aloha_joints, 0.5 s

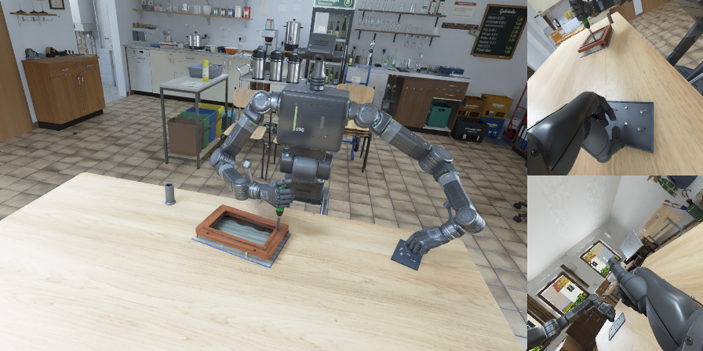R joints 18 30 -35 101 134 -39 -8, 383 7 225, -38 92 10, 92 36 17, 0, tips 65 95 80, 22 45 75, 6 40 72, -11 38 71, -28 41 72. L joints 23 66 -32 65 111 -85 -91, 335 478 25, -20 -6 -98, -24 97 -1, 4, tips 18 -33 106, 18 -61 108, 7 -44 74, -10 -40 66, -21 -39 59. Torso joints 311. Base. Camera 1392 79 779, -87 -17 -45, -23 97 7
[0.398, 1.158, -0.564, 1.142, 1.946, -1.477, -1.593, 0.04, 0.018, -0.033, 0.106, 0.018, -0.061, 0.108, 0.007, -0.044, 0.074, -0.010, -0.040, 0.066, -0.021, -0.039, 0.059, 0.306, 0.531, -0.619, 1.768, 2.334, -0.675, -0.145, 0.00, 0.065, 0.095, 0.080, 0.022, 0.045, 0.075, 0.006, 0.040, 0.072, -0.011, 0.038, 0.071, -0.028, 0.041, 0.072, 0.311, 0.000, 0.000, 0.000]

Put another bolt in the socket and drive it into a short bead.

[0.240, 1.218, -0.543, 1.196, 2.108, -1.266, -1.523, 0.00, 0.018, -0.034, 0.107, 0.018, -0.060, 0.109, 0.007, -0.044, 0.075, -0.010, -0.040, 0.067, -0.021, -0.039, 0.060, 0.291, 0.522, -0.615, 1.764, 2.345, -0.674, -0.144, 0.00, 0.064, 0.096, 0.080, 0.023, 0.045, 0.072, 0.005, 0.042, 0.067, -0.012, 0.040, 0.067, -0.028, 0.041, 0.071, 0.310, 0.000, 0.000, 0.000]
